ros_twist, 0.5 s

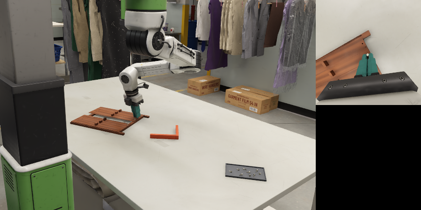R 582 390 33, 26 3 -97, 13 -99 0, 6. Base. Camera -409 -952 644, 61 72 -32, 77 -64 3

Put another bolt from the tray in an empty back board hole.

twist: {linear: {x: -0.001, y: -0.001, z: -0.006}, angular: {x: 0.00, y: 0.00, z: 0.00}}
gripper: {position: 0.000}
cmd_vel: {linear: {x: 0.000, y: 0.000}, angular: {z: 0.000}}
